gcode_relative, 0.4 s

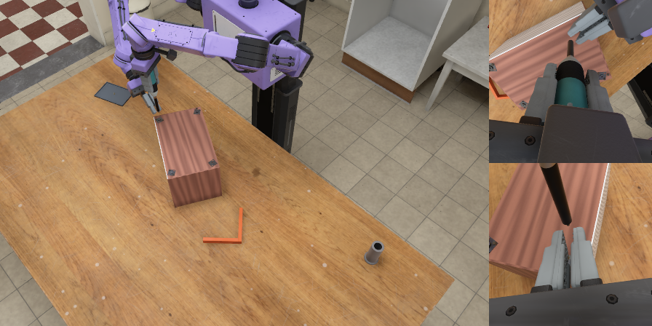R 459 -37 1001, 9 81 -58, 99 -10 0, 9. L 462 -16 1139, 0 0 -100, -88 -47 0, 31. Base. Camera 929 951 2122, -39 -44 -81, -74 67 0

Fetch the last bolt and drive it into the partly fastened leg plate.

T1 G91 G1 X-2.6 Y-65.0 Z-7.5 A-2.5 B-13.0 C9.6 S9.5
T2 G91 G1 X-6.7 Y52.2 Z12.2 A0.0 B0.0 C4.6 S0.0
